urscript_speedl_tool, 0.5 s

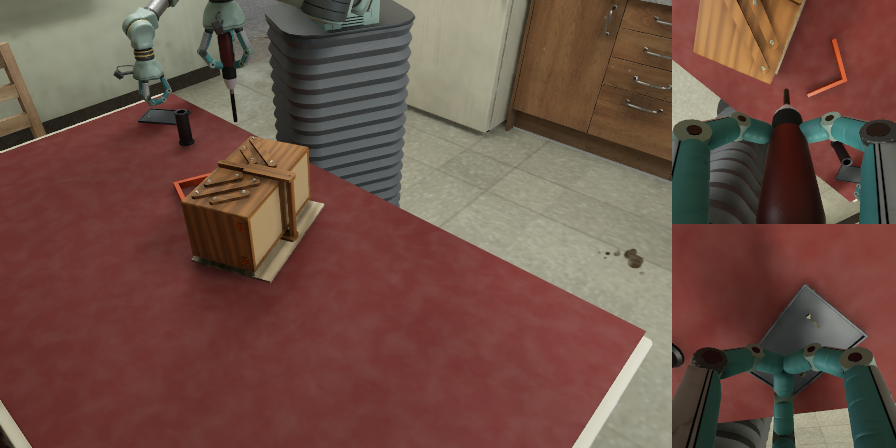R -596 780 1654, 4 99 -12, 5 11 99, 0, tips 0 -8 131, 7 3 131, -7 4 131. L -251 488 1238, 1 100 -4, -85 -1 -53, 25, tips 0 22 132, 18 -9 131, -17 -8 131. Base. Camera 835, 0 61 79, 100 1 0

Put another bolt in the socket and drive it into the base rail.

speedl(in_tool([-0.079, -0.079, -0.024, 0.07, -0.33, 0.61]), a=5) # right
rq_move(255) # right
set_thumb([0.000, 0.000, 0.000]) # right
set_index([0.000, 0.000, 0.000]) # right
set_middle([0.000, 0.000, 0.000]) # right
speedl(in_tool([-0.206, 0.038, 0.017, 0.01, -0.03, 0.00]), a=5) # left
rq_move(236) # left
set_thumb([0.000, 0.000, 0.000]) # left
set_index([0.000, 0.000, 0.000]) # left
set_middle([0.000, 0.000, 0.000]) # left
set_base([0.000, 0.000, 0.000])
